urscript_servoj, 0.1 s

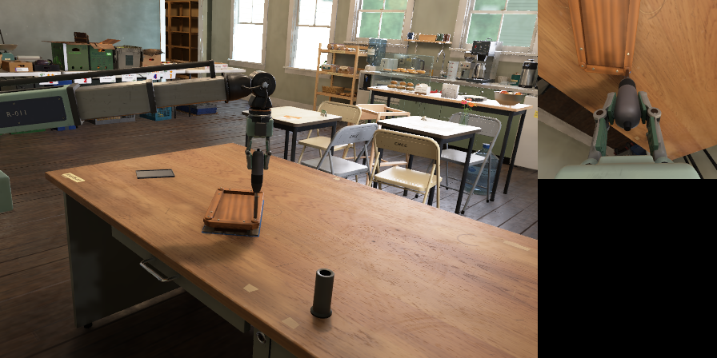R joints 30 98 166 166 -2 -98 98, 722 -405 219, -2 -3 -100, 78 -62 1, 34. Torso joints 610. Base. Camera -147 -1303 578, 68 66 -31, 71 -70 6
servoj([0.5309, 1.7046, 0.166, 0.166, -0.0365, -1.7069, 1.7057])
rq_move(164)
set_torso([0.610])
set_base([0.000, 0.000, 0.0000])

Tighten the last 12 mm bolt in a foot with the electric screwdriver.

servoj([0.5467, 1.7037, 0.166, 0.166, -0.0060, -1.7059, 1.7562])
rq_move(190)
